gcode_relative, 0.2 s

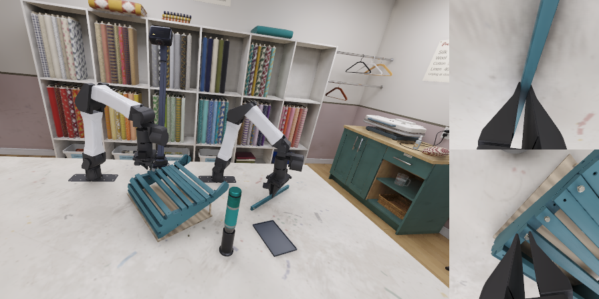R 150 -28 112, -1 1 -100, 8 100 1, 14. L 229 542 19, -10 14 -98, -82 -57 0, 10. Camera 990 135 556, -91 18 -37, 15 98 11

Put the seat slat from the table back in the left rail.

T1 G91 G1 X-1.3 Y0.4 Z0.2 A-0.1 B0.1 C-15.3 S13.7
T2 G91 G1 X0.0 Y0.0 Z0.0 A0.0 B0.0 C0.0 S0.3
